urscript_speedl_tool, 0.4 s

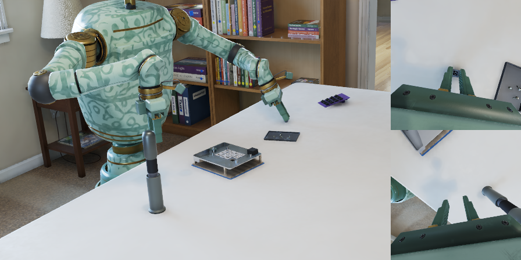R -158 554 1514, 0 100 1, 39 0 -92, 33. L 288 694 2007, 44 89 -9, -21 0 -98, 16. Base. Camera 1476, -3 34 94, 100 8 0

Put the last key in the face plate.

speedl(in_tool([0.000, 0.000, 0.000, 0.00, 0.00, 0.00]), a=5) # right
rq_move(177) # right
speedl(in_tool([-0.001, 0.089, -0.062, -0.04, 0.00, 0.08]), a=5) # left
rq_move(226) # left
set_base([0.000, 0.000, 0.000])
